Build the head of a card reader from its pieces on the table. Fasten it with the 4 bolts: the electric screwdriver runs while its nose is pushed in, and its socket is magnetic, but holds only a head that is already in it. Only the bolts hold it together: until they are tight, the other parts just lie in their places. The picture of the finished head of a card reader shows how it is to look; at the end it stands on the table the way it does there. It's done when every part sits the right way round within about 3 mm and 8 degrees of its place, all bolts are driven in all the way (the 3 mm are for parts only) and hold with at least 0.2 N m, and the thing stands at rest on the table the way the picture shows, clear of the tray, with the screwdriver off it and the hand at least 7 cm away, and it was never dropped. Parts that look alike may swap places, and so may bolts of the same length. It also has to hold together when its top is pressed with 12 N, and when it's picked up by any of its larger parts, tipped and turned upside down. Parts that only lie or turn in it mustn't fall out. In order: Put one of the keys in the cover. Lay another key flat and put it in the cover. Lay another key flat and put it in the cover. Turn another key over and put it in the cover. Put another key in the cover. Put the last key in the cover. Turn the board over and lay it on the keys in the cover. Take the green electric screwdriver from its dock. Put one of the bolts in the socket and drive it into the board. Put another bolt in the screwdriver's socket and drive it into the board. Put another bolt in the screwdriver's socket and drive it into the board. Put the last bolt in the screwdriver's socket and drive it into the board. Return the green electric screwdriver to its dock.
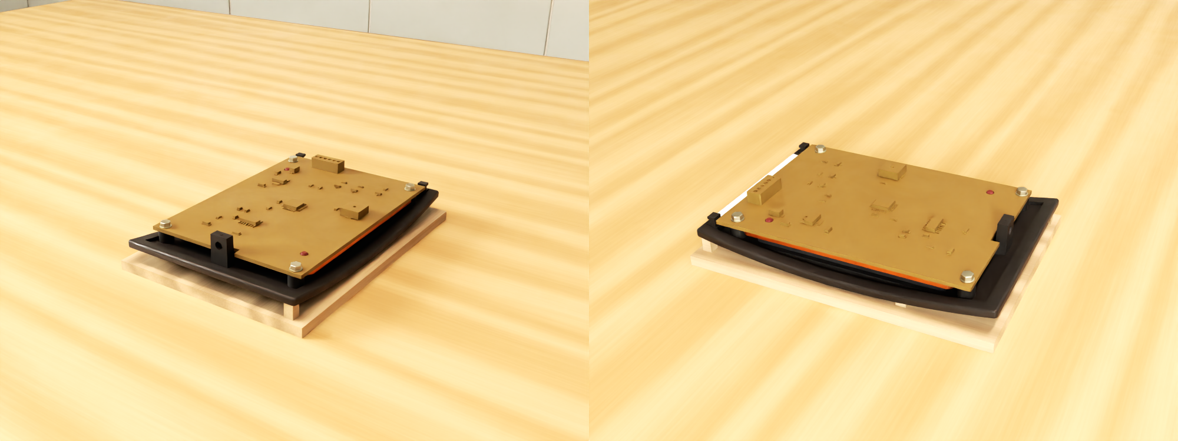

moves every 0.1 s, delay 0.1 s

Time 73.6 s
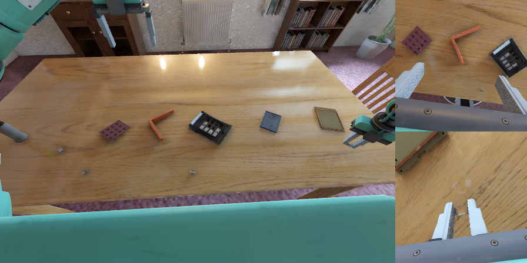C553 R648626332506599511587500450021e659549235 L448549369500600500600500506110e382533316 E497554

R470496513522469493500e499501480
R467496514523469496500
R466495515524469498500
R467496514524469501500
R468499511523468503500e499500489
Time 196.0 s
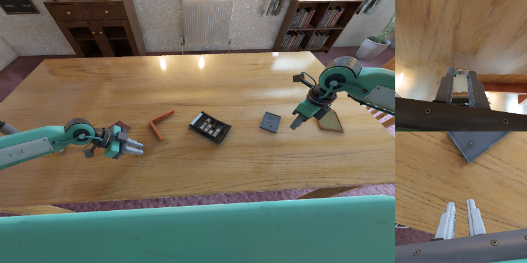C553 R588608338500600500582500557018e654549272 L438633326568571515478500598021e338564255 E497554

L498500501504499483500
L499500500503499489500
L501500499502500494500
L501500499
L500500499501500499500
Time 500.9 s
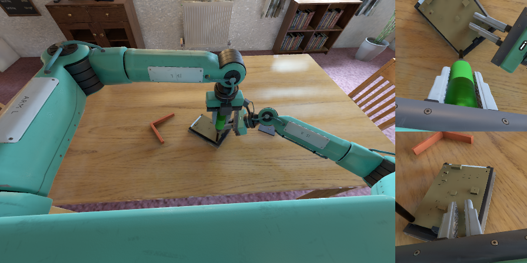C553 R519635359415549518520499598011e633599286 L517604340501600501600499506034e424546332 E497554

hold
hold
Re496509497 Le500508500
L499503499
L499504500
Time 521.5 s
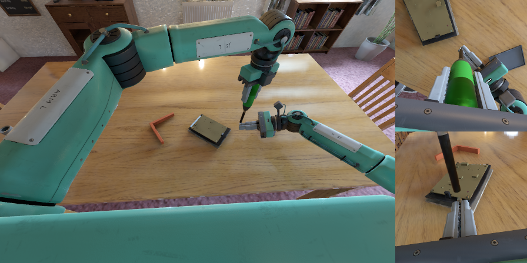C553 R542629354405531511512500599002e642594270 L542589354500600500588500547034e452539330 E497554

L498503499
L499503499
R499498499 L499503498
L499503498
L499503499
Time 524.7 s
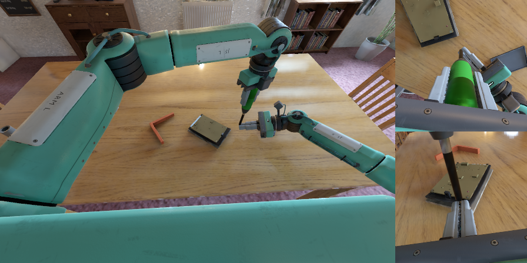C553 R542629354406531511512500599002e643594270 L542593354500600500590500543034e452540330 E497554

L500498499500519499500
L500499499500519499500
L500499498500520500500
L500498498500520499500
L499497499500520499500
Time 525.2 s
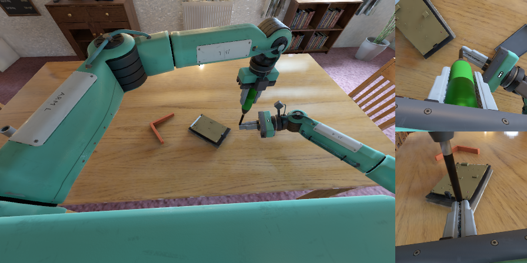C553 R543629354405531511512500599002e643594270 L543593354500600500600500508034e452541330 E497554

L499498499500519499500
L499498499500519500500
L500499498500520500500
L500499498500519500500
L500499498500519499500
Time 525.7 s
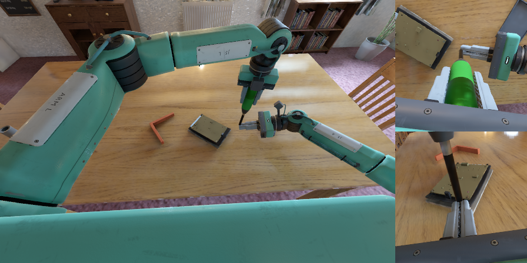C553 R542629354405531511512500599002e643594270 L543593354500600500596500472034e452541330 E497554

L499498499500520499500
L499498499500520499500
L499499498500519500500
L500499498500519500500
L500498498500520500500
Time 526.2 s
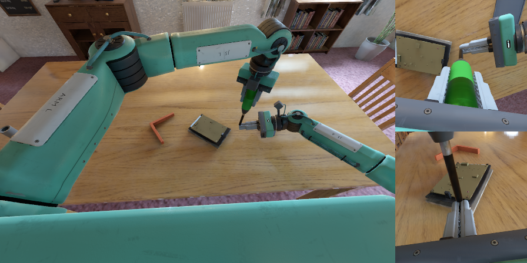C553 R542629354406531511512500599002e643594270 L543593354500600500580500440034e452542330 E497554

L499498498500518499500
L499498498500511499500
hold
hold
hold
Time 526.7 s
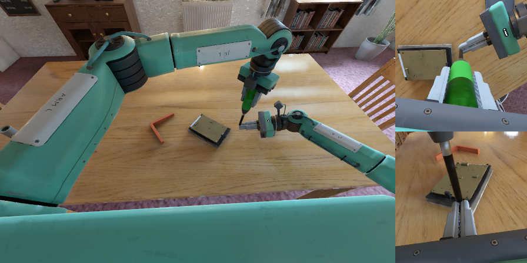C553 R542629354405531511511500599001e643594270 L543593354500600501569500427034e452542330 E497554

hold
hold
L499498499
hold
hold
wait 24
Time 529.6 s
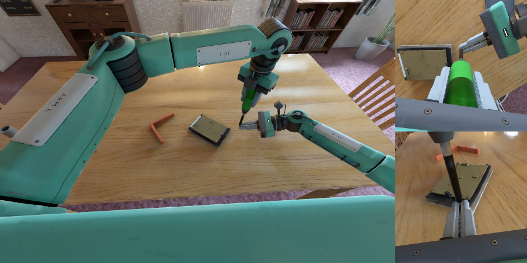C553 R543629354405531511512500599001e643594270 L543593354500600500569500427034e452542330 E497554

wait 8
R499499499500500500514
R499499499500500500510
hold
hold
R499499499 L497498499
L495498499
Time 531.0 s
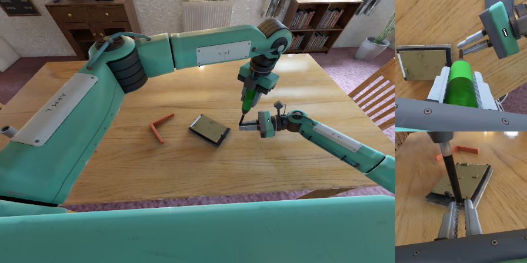C553 R542629354405531511512500599011e642594270 L543593354501600500569500427034e452542330 E497554

L490498501500498500500
L485498504500494500500
R497499500500500499500 L478498508500489500500
R493499501500499498500 L473499513500485500500
R486498503500498496500 L468500517499481500500
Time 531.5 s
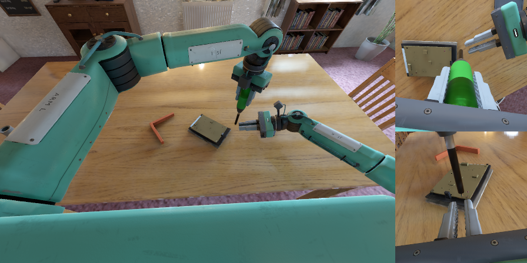C553 R542629354406531511511500599011e642594271 L535593357500600500577500436034e444542331 E497554

R480499505500497493500 L465501519499477500500
R473498506500497491500 L464501519500475500500
R467498506499496490500 L464500519500475500500
R467500505499496490500 L467500518500477500500
R469503505500497492500 L469501517500479500500
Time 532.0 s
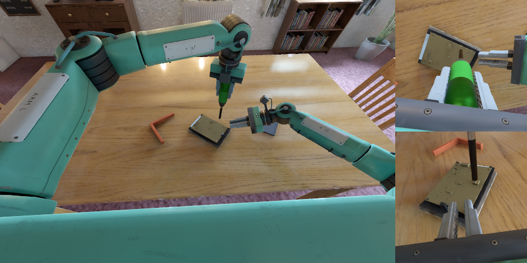C553 R529629357410544505505500600011e636595284 L518594367501600500596499473034e430543332 E497554

R476506503500498495500 L473502515501482500500
R483506501500499497500 L477503513501486500500
R489506499 L481503511500489500500
R493504499 L485503508500491500500
L489501506500494500500
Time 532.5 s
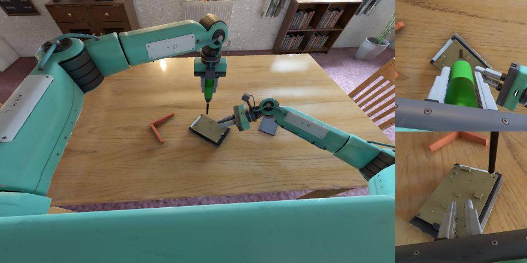C553 R519632358414550502503500600011e631597290 L506597375501600500600499501034e422544331 E497554

R499500500 L493500504500496500500
L496499503
R499499499 L498498500
hold
hold
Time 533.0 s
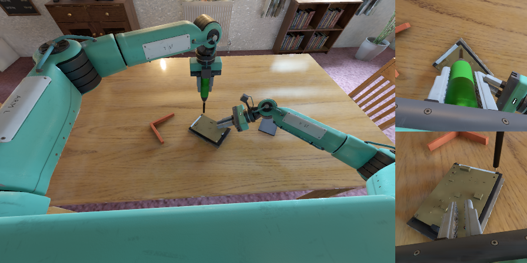C553 R519633359414550503503500600011e631597290 L503598377501600500600499506034e421545331 E497554

L499498499
hold
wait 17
L499499499
L499501499
L500503498
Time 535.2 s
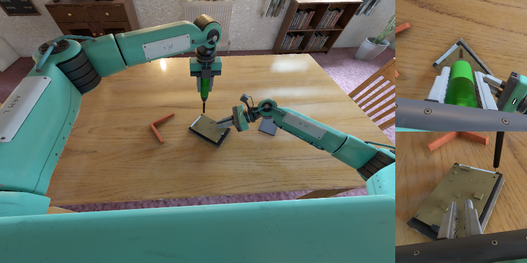C553 R519633359414550503503500600011e631597290 L503598377501600500600499506034e421545331 E497554

L500503498
L500503499
L500502499
L499501499
L499501499
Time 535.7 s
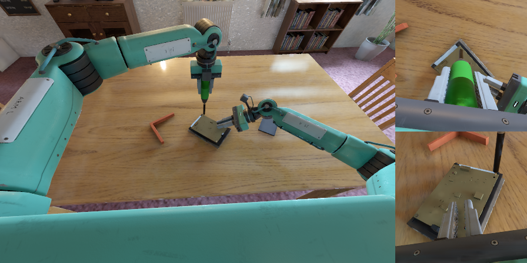C553 R519633359414550503503500600011e631597290 L504601377501600500600499506034e422546331 E497554

L499502498
L500503498
L500502498
L499498499
hold
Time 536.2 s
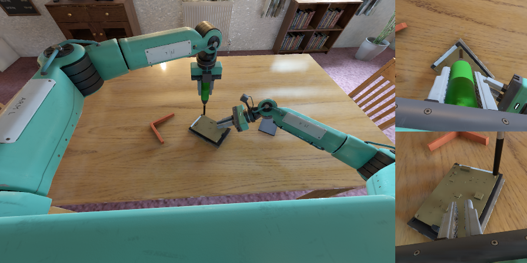C553 R519633359414550503503500600011e631597290 L504602377501600500600499506034e422547331 E497554

L499498499
hold
L499498498
hold
hold
hold
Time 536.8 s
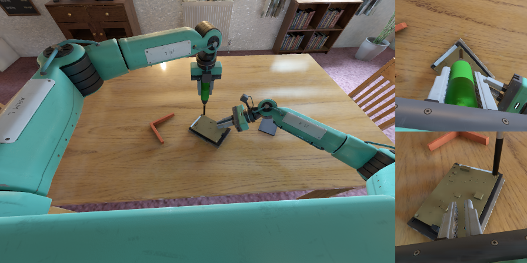C553 R519633359414550503503500600011e631597290 L504602377501600500600499506034e422547331 E497554

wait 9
L498499499
hold
hold
hold
hold
L499499498
hold
L500498498
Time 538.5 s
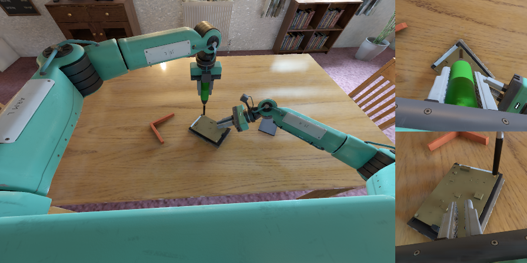C553 R519633359414550503503500600011e631597290 L504602376501600500600499506034e421547331 E497554

L500497499
hold
L499498500
hold
L499499499
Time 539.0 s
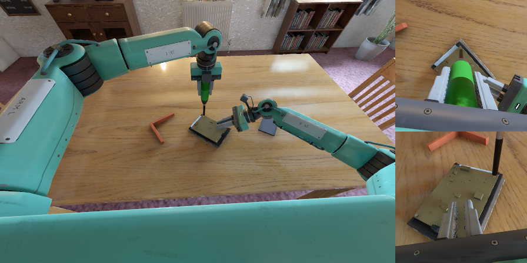C553 R519633359414550503503500600011e631597290 L504602377500600500600500506034e422547331 E497554

L499499498
hold
hold
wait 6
R499500499 L499499499
R499501499 L499501499
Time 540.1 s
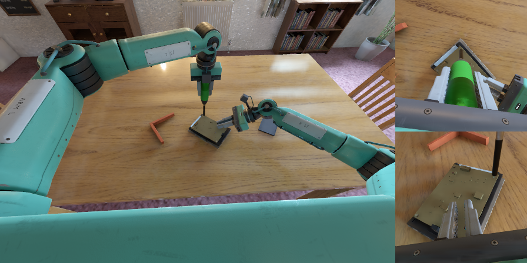C553 R519633359414550503503500600011e631597290 L504603377501600500600499506034e421547331 E497554

R499502499 L499504499
R499503499 L499504499
R499503499 L499505499
R499503499
R499503499
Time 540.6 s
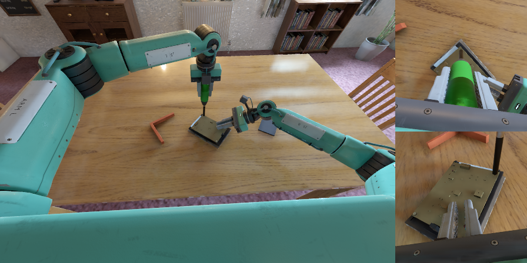C553 R519635359414550503503500600011e630598290 L504604377501600500600499506034e422548332 E497554

R500503499 L499503499
R500504499 L499504499
hold
hold
hold
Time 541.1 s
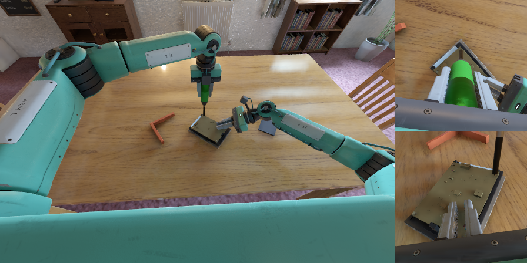C553 R519635359413549503503499600011e630598290 L504604377501600500600499506034e422548332 E497554

R499504499
hold
hold
Re495510497 Le502508500
R500505499 L500504499
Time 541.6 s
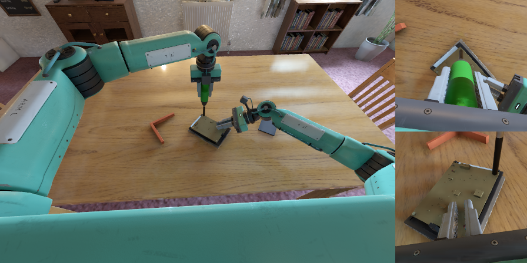C553 R519635359413549503503499600011e629600290 L504604377501600500600499506034e422549332 E497554

hold
R500505499
L499504499
hold
hold
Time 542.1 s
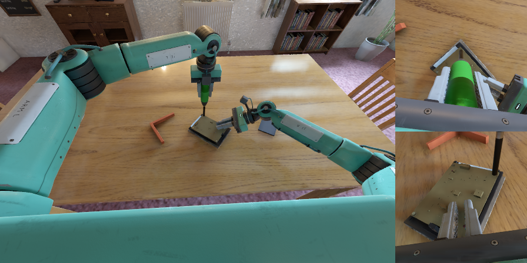C553 R519635359413549503503499600011e629601289 L504605377501600500600499506034e422550332 E497554

L499504499
hold
hold
L499504499
hold
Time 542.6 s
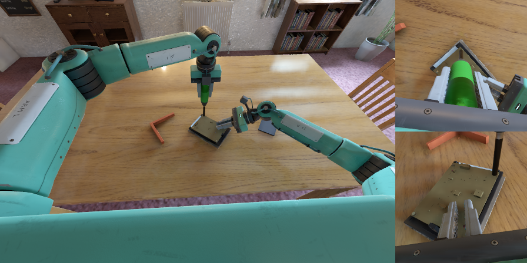C553 R519635359413549503503499600011e629601289 L504605377501600500600499506034e422550332 E497554

hold
L499504499
hold
hold
L499505499
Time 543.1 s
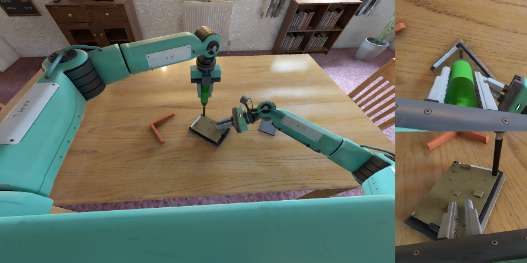C553 R519635359413549503503499600011e629601289 L504605377501600500600499506034e422550332 E497554

hold
hold
hold
hold
hold
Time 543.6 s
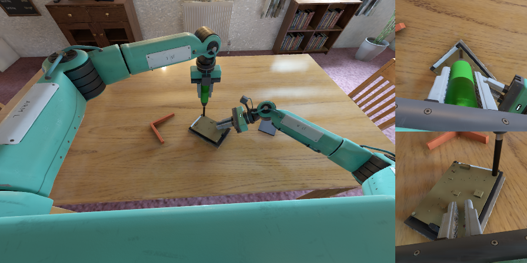C553 R519635359413549503503499600011e629601289 L504605377501600500600499506034e422550332 E497554

hold
hold
L499504499500501500500
hold
hold
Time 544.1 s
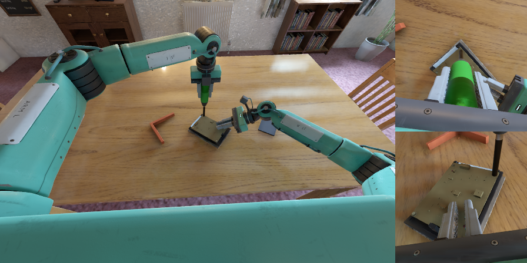C553 R519635359413549503503499600011e629601289 L504605377501600500600499506034e422550332 E497554

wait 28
Le502489500
Re499501501 Le503475500
Le505468499
L500505499e508470498
Le510469497
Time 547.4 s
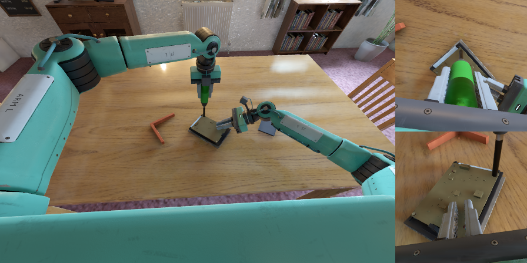C553 R519635359413549503503499600011e629601290 L504605377501600500600499506034e423538331 E497554

Le512470496
Le510479497
hold
hold
hold
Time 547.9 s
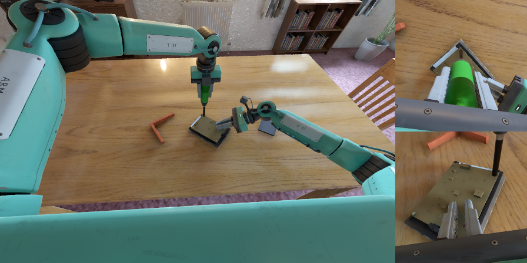C553 R519635359413549503503499600011e629601290 L504605377500600500600500506034e426528330 E497554

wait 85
L499504499
L499502499
L499500499
L499494499
L500487499
L498479498
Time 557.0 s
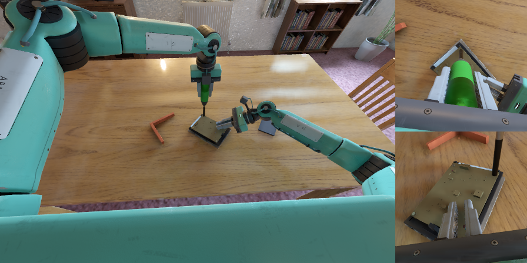C553 R519635359413549503503499600011e629601289 L504603377501600500600499506034e426527329 E497554

R500504498 L494472497500499500500
R500500498 L486472495500497500500
R500495498 L476473495500495500500e480482492
R500485499 L466475494500492500500
R502475498500501498500 L459476494500490500500
